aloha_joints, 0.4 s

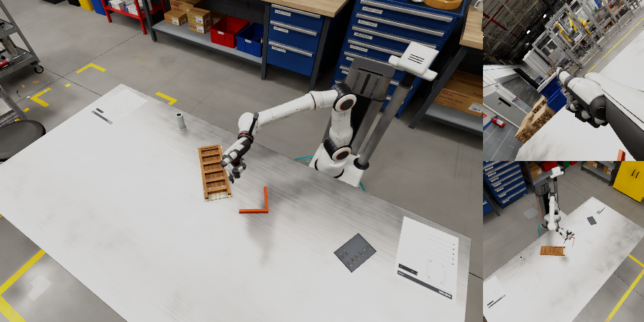R joints 46 7 97 71 73 -41, 664 -224 1036, 59 80 -15, 81 -59 4, 0, tips 92 136 113, 31 54 89, 8 50 79, -17 52 71, -40 57 89. Torso joints 179. Base. Camera 1151 50 1847, -54 -32 -78, -51 86 0
[0.798, 0.130, 1.690, 1.247, 1.271, -0.713, 0.00, 0.092, 0.136, 0.113, 0.031, 0.054, 0.089, 0.008, 0.050, 0.079, -0.017, 0.052, 0.071, -0.040, 0.057, 0.089, 0.179, 0.000, 0.000, 0.000]

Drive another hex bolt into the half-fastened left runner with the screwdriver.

[0.920, 0.299, 1.513, 1.286, 1.404, -0.735, 0.00, 0.091, 0.136, 0.113, 0.032, 0.058, 0.085, 0.008, 0.054, 0.078, -0.017, 0.052, 0.069, -0.040, 0.058, 0.088, 0.179, 0.000, 0.000, 0.000]
